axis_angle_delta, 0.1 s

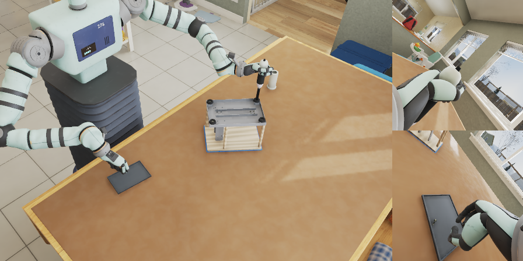R 411 -226 803, -3 -1 -100, 96 27 -3, 4, tips 14 28 90, 15 51 92, 6 37 62. L 698 333 1087, 94 -34 7, -34 -94 -5, 0, tips 31 -55 85, 17 -30 60, 5 -29 59. Base. Camera 1162 -674 1892, -44 54 -72, 77 64 1

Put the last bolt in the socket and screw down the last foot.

right position: 0.0 0.0 0.0; rotation: 0.17 0.93 0.34 0.1; gripper: 0.3; thumb: 0.0 0.0 0.0; index: 0.0 -0.1 -0.1; middle: 0.0 0.0 0.0
left position: 0.0 0.1 0.2; rotation: -0.62 -0.78 0.07 0.7; thumb: -0.2 -0.8 -0.6; index: 0.2 -0.8 -1.9; middle: 0.0 -1.0 -1.3
base: 0.0 0.0 0.0
